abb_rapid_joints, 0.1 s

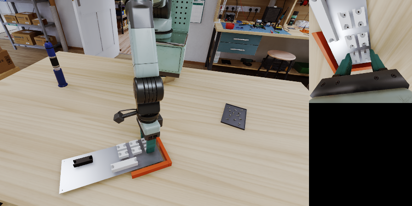R joints 0 66 15 84 -25 34 -97, 541 65 784, 0 0 -100, -83 -56 0, 52. Camera 897 160 1247, -77 -16 -61, -23 97 3
MoveAbsJ [-0.3,65.7,15.0,83.8,-25.2,33.6,-96.5], vmax, fine, tool0;
g_MoveTo 51.8;

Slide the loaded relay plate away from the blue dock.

MoveAbsJ [-1.3,65.9,14.6,83.3,-25.3,33.6,-95.7], vmax, fine, tool0;
g_MoveTo 37.9;
